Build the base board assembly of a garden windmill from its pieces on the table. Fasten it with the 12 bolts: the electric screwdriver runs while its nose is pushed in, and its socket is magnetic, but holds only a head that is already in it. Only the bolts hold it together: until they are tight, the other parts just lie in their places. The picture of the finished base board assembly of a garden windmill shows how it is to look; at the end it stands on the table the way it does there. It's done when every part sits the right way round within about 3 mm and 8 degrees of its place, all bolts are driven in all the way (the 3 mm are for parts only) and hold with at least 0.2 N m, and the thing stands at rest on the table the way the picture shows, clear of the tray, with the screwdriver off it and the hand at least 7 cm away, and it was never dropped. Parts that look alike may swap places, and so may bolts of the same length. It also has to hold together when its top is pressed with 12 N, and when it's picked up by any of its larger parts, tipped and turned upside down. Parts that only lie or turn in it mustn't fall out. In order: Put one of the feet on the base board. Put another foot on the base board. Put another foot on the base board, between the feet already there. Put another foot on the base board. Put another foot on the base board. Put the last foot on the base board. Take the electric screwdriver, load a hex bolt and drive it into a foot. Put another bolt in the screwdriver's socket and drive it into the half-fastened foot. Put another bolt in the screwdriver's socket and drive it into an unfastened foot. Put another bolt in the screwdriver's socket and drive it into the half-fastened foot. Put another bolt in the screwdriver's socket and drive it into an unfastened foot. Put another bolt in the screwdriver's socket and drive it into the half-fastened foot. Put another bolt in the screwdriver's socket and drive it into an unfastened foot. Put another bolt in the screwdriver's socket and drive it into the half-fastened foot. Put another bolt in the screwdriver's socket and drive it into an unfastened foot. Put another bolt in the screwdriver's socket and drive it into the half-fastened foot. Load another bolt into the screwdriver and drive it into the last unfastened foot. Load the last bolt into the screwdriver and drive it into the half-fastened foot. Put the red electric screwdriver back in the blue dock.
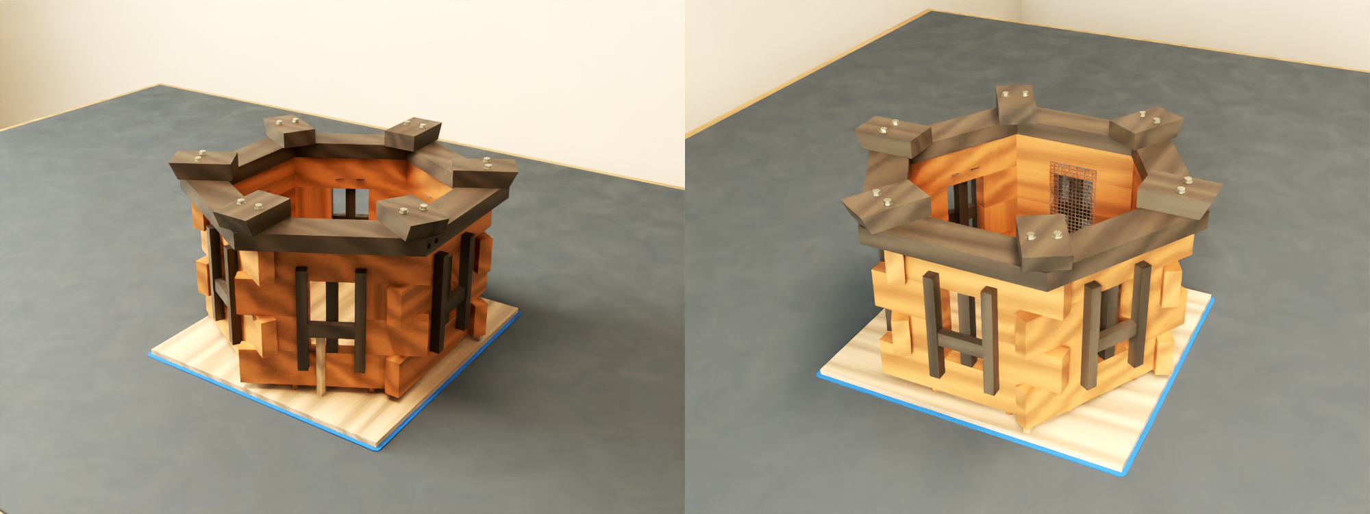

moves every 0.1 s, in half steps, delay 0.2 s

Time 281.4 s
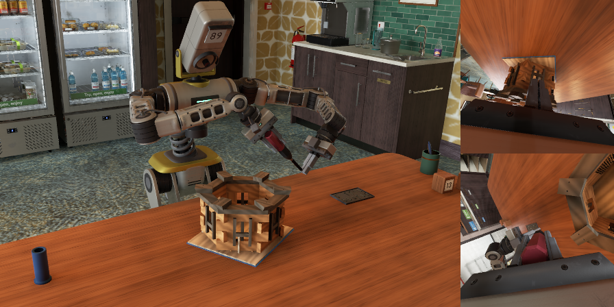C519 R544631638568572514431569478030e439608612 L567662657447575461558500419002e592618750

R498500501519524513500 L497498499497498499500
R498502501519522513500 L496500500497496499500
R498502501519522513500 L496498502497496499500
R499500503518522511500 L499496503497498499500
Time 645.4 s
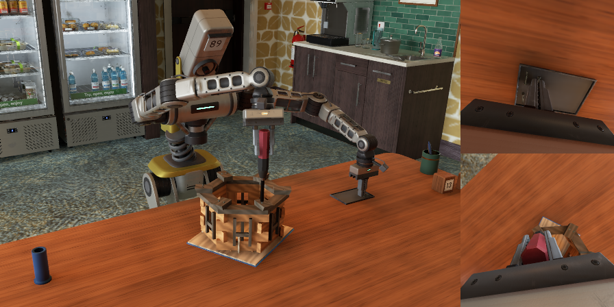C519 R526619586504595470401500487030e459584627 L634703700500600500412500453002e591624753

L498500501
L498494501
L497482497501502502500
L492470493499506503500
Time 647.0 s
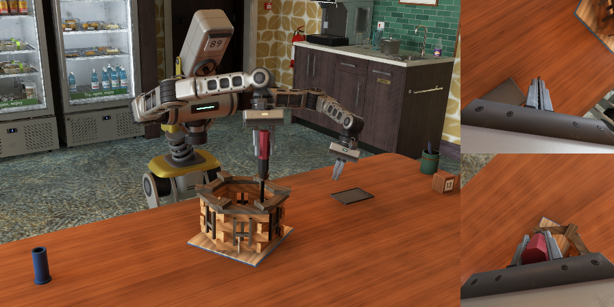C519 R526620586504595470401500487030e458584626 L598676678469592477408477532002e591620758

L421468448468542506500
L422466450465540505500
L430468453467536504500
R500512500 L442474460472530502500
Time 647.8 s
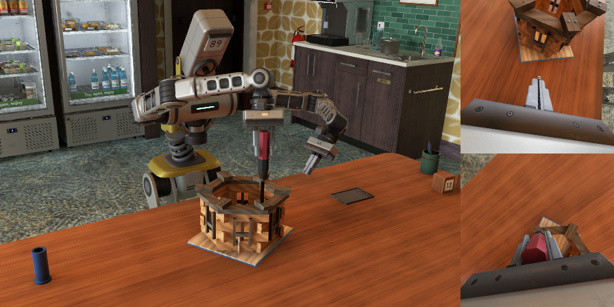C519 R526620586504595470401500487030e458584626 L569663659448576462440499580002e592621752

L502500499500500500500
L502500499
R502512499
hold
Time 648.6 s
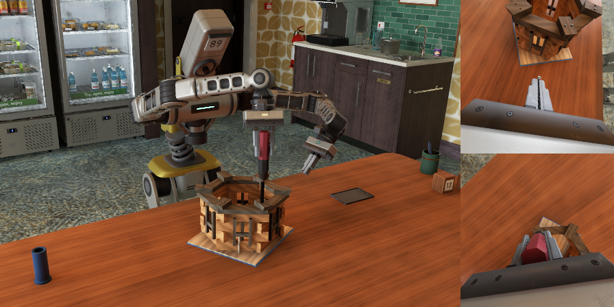C519 R526620586504595470401500487030e458584626 L568663658447575461441500581002e592622751

hold
hold
R500512500
hold
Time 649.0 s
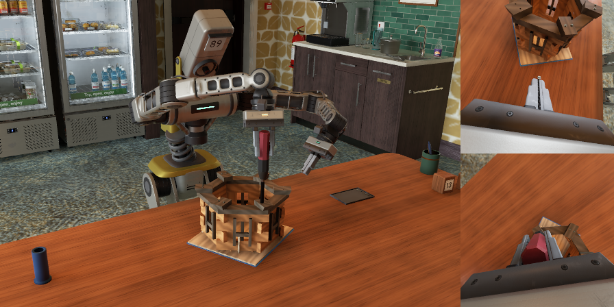C519 R526620586504595470401500487030e458584626 L568663658447575461441500581002e592622751

hold
hold
hold
hold
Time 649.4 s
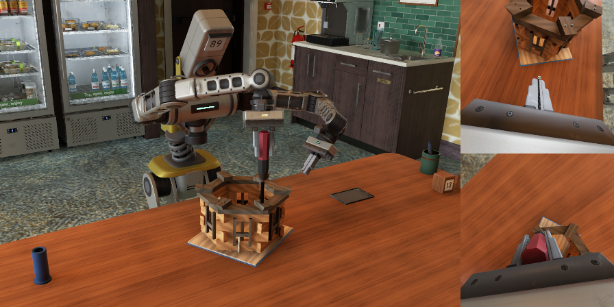C519 R526620586504595470401500487030e458584626 L568663658447575461441500581002e592622751

hold
hold
R502512499
hold
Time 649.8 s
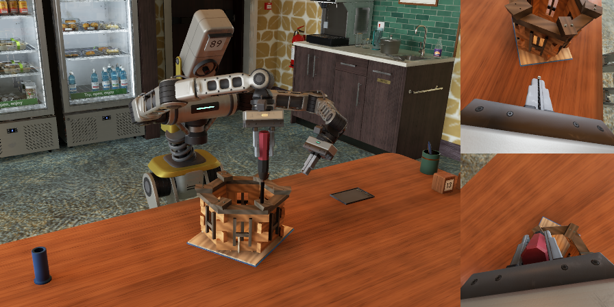C519 R526620586504595470401500487030e458584626 L568663658447575461441500581002e592622751

hold
hold
hold
hold
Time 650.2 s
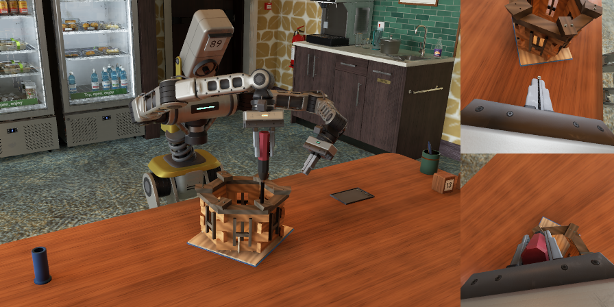C519 R526621586504595470401500487030e458585626 L568663658447575461441500581002e592622751

hold
hold
R500512500
hold
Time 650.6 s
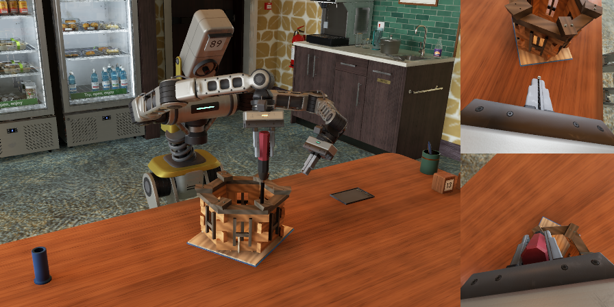C519 R526621586504595470401500487030e458585626 L568663658447575461441500581002e592622751

hold
hold
hold
hold
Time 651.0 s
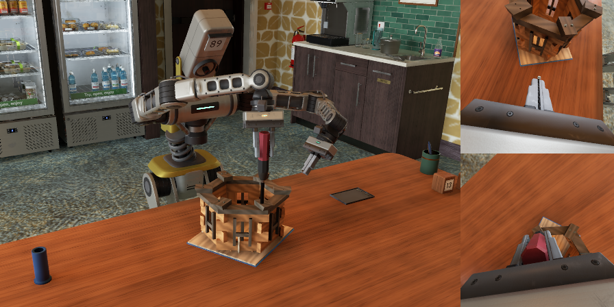C519 R526621586504595470401500486030e458585626 L568663658447575461441500581002e592622751

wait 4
R500508500
R502504499
R501494502
R502486504502500499500
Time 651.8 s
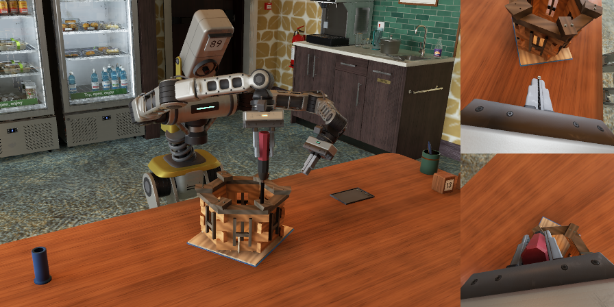C519 R526621586504595470401500487030e458585626 L568663658447575461441500581002e592622751

R503478512505498496500
R505464524507496490500
R507468539511494486500
R510478546513492481500
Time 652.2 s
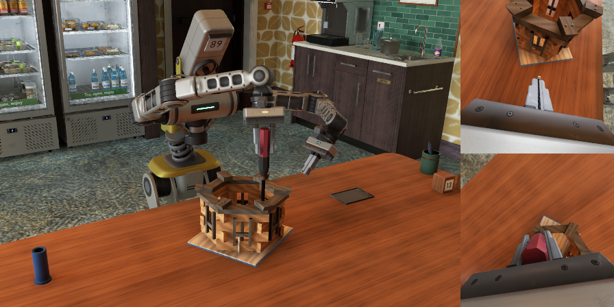C519 R527617588506596472401503486030e458584627 L568663658447575461441500581002e592622751

R512486556514492478500
R513492562516490477500
R512502565515490475500
R513508567515490475500e454512477
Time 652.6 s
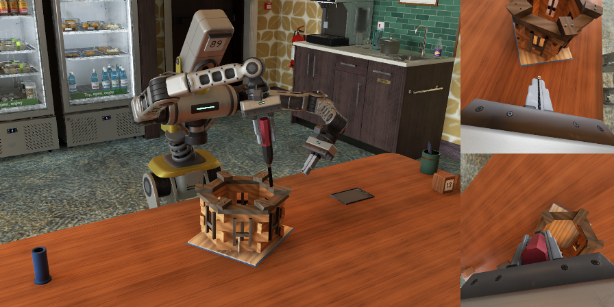C519 R530613599522596482404519481030e451582624 L568663658447575461441500581002e592622751

R515514566515490475500
R517518567514490474500
R519524566514490474500
R519528566514490474500
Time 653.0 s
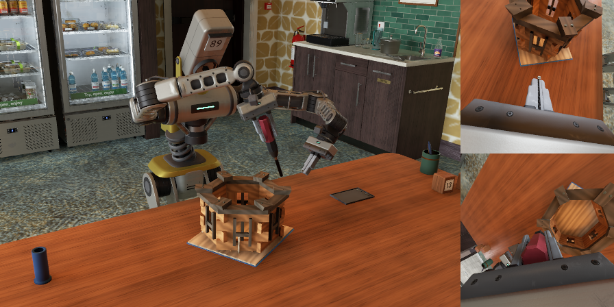C519 R533616613541591494411539477030e442585619 L568663658447575461441500581002e592621751

R520532563514492474500
R524534562512492474500
R523534555510492478500
R523534546510494482500e497526495
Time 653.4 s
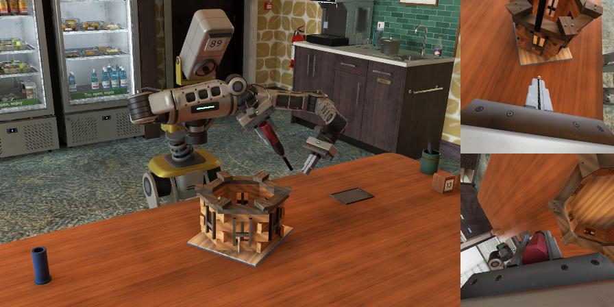C519 R538622628559581507422559477030e436592615 L568663658447575461441500581002e592621751

R519528533506496489500 Le500494500
R514520522504498494500
R510512513
R507510506
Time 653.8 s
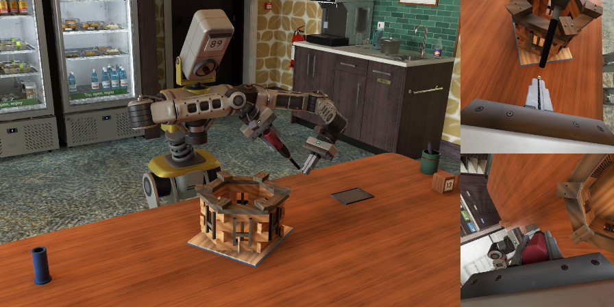C519 R543629637567573513431568477030e436598613 L568662658447575461441500581002e592621751

hold
R500498500499500498500
L500498500
hold
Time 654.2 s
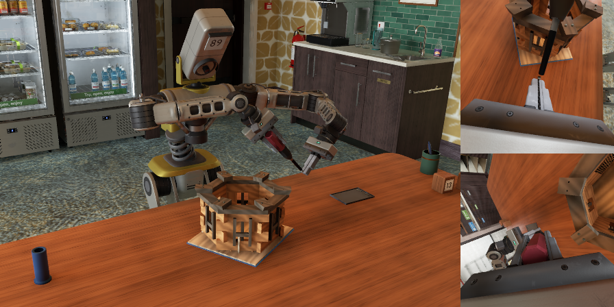C519 R544631638568572513431569477030e437599613 L568663658447575461441500581002e592621751

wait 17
L498498501
L497494499
L497494499
R498498501502502499500 L497496499
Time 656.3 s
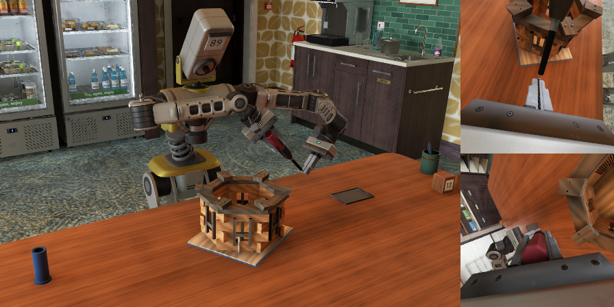C519 R544631638568572513431569477030e437599613 L568663658447575461441500581002e592621751

R498500501509510505500 L497496497499500498500
R497500499514518511500 L497496497497498499500
R498500501517522514500 L497498497497498499500
R499502503519522513500 L497500499497498499500
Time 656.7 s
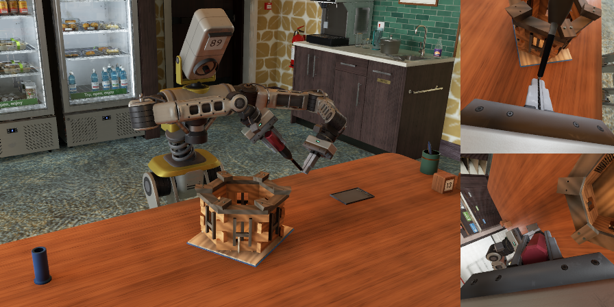C519 R544631638567573513430568481030e437598613 L568662658447575461441500581002e592620751

R498500501519522513500 L496498500497498499500
R498502501519524513500 L496496502497496499500
R501502502518524511500 L501494502
R498502501517520512500 L502496499497498499500
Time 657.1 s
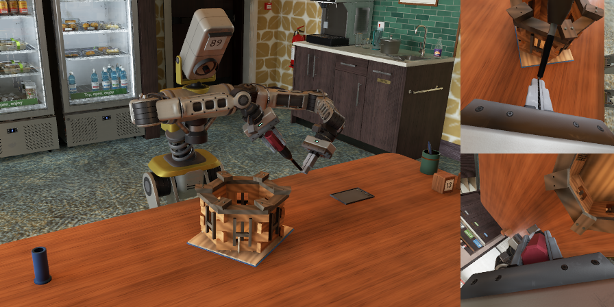C519 R543631638561578513421561503030e440596614 L567662657449575459440502580002e592620752

R500500500503506503500
R500498500488488492500 L499500498500502500500
R500498500482478489500 L497500499501504502500
R502498499483476486500 L498500501502502504500
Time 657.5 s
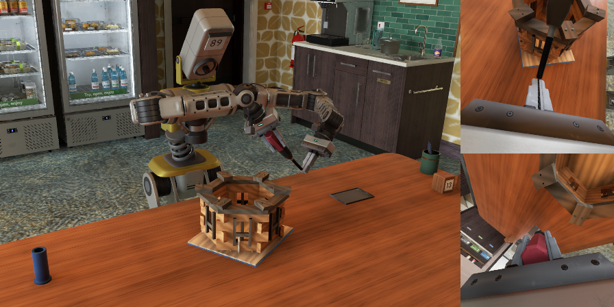C519 R543632638558581513419555519030e442595615 L567661657450575457438504579002e592620753

R503498501483476486500 L500500500503502503500
R503498501481476487500 L500498500
R501498502481476487500 L500498500501502502500
R501498502483476486500 L500498500501504502500
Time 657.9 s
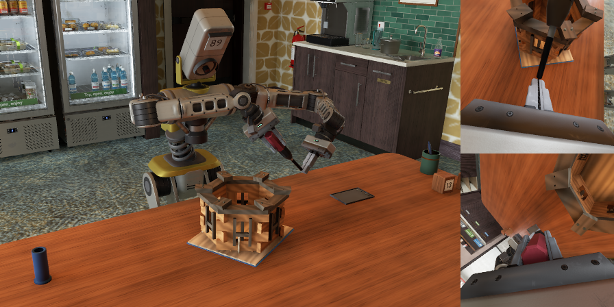C519 R544632638563576512423564497030e439597614 L567661657448575460440502580002e592620752

R501498502483478486500
R503496501481478487500 L500498500503502501500
R503496501481476487500 L498498501503502501500
R500498500483476486500 L500500500501502502500
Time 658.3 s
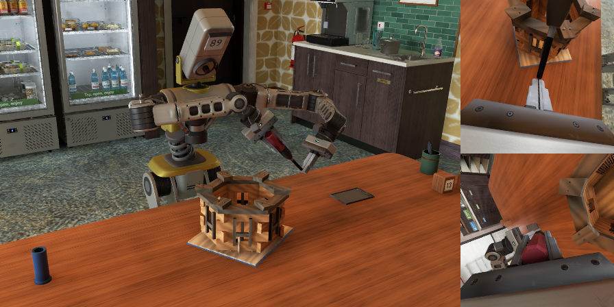C519 R544631638569571513433570474030e437600613 L567661657447575461442500581001e592621751

R501500502483478486500 L500500500502504504500
R501498502481478487500
R501496502481476487500e492508497 L498498501503502501500
R501498502481476487500 L500498500503502501500
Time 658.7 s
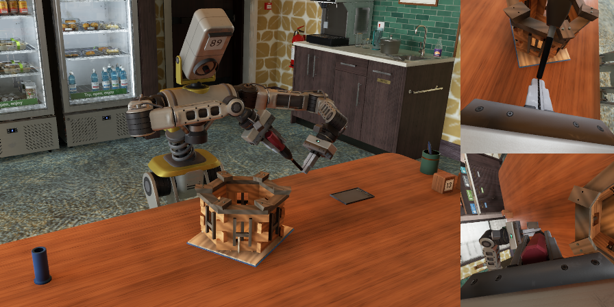C519 R544631638574565516447571453030e434603612 L567661657445575464443498582002e592621749

R501498502481478487500 L500500500501502502500
R501498502483478488500 L498500501501504502500
R501496502483478488500 L498498501503504501500
R501498502483478486500 L500498500503502501500
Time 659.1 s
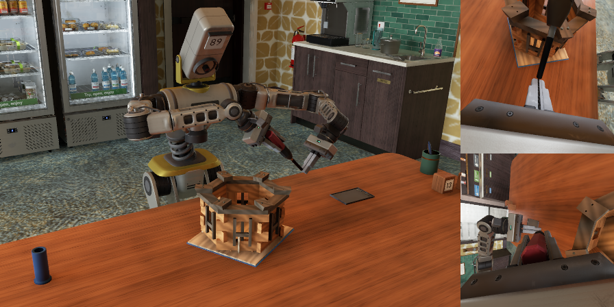C519 R545630638577560520464567435030e433606611 L567661657444575466445496583002e592620748

R501498502487486491500
hold
hold
R500500500500500500500
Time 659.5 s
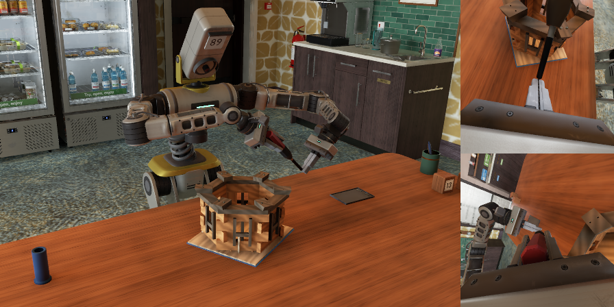C519 R545630639579556525480561424030e432610611 L567661657443575468446495584001e592621747

hold
hold
hold
hold
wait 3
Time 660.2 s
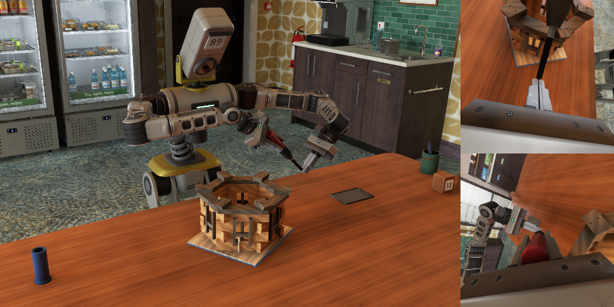C519 R545630639579556525481561423030e432610611 L567661657443575468446495584000e592621747

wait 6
L499502498501500502514
L499502498501500502512
hold
hold
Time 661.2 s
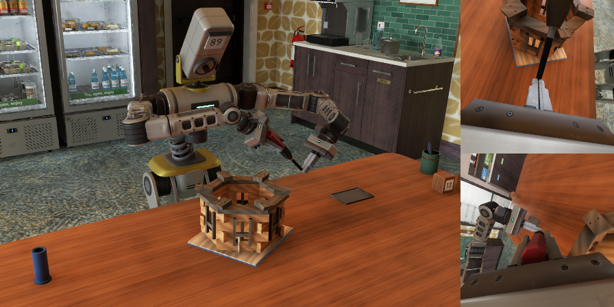C519 R545630639579556525481561423030e432610611 L567661657442575468446494584012e592621747

hold
L503496503
L507492506
R497494497500500500500 L518488511504496498500
R494490492501502502500 L533488518508490498500
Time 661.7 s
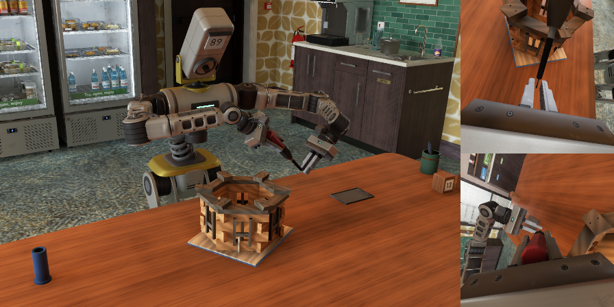C519 R545630639579557525480561423030e432609611 L567661657442575468446494584012e592621747

R492480482499504507500 L551494529517480499500
R487468471498508514500 L564502539528470498500
R482458456497512521500 L574514545533464496500
R479452444495516527500 L579522547535458495500
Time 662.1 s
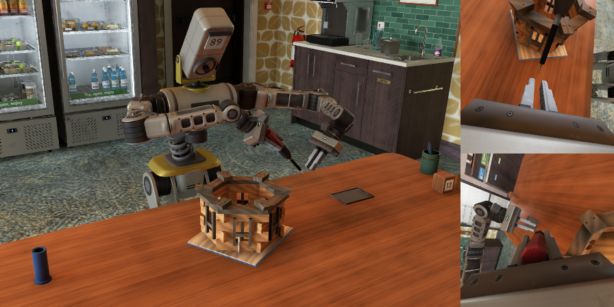C519 R544628637577559524478560423030e431608611 L574659662445578469439489579012e592619750

R480450437494518529500 L580528549535454495500
R482452436494520529500 L578532550534454493500
R483458435491520528500 L578536550532454492500
R484462432491520528500 L575536549529452491500
